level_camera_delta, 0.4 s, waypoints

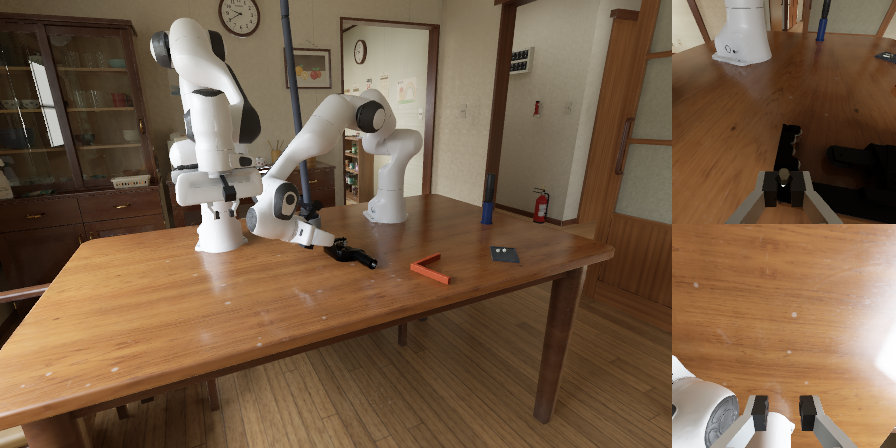R -283 228 840, 0 100 1, -88 1 -48, 26. L -50 398 1134, 72 40 57, 62 0 -79, 11. Camera 1218, -1 30 95, 100 3 0

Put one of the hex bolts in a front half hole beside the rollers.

R500500500 L500502500500500500489
